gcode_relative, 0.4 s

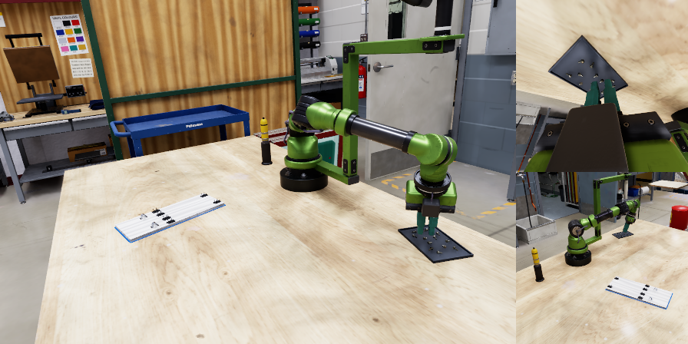R -15 506 48, -23 -22 -95, 70 -72 -1, 12. Camera 621 1013 473, -38 -86 -33, -90 43 -8

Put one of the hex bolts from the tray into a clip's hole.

G91 G1 X15.5 Y1.0 Z-8.0 A-7.3 B7.6 C-32.6 S12.0
